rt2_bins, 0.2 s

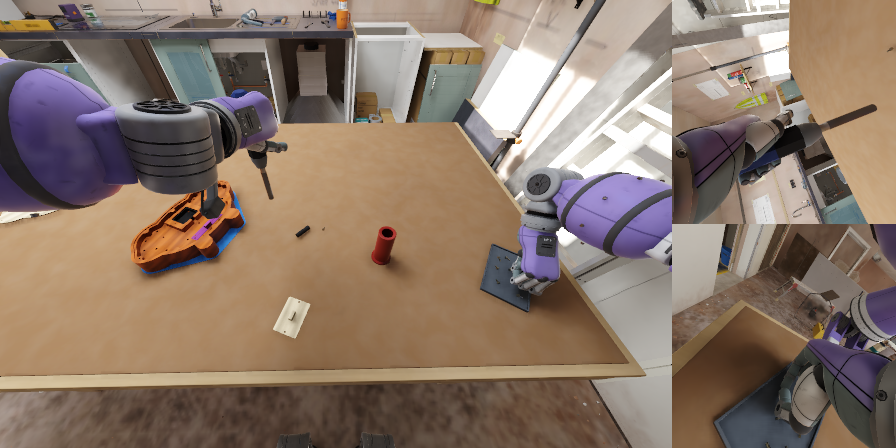R 417 -419 766, 0 0 -100, -99 16 0, 0, tips 18 38 106, 19 51 108, 7 44 67, -10 41 60. L 579 169 1055, 77 54 -34, -57 82 0, 0, tips 64 -96 79, 21 -43 85, 5 -38 78, -11 -32 66. Base. Head 0 50. Camera 179 0 1254, 64 0 -77, 0 -100 0

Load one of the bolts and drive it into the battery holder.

0 128 128 128 128 128 128 255 128 128 128 128 128 128 128 128 128 128 128 128 128 128 128 128 128 128 255 128 128 128 128 128 128 128 128 128 128 128 128 128 128 128 128 128
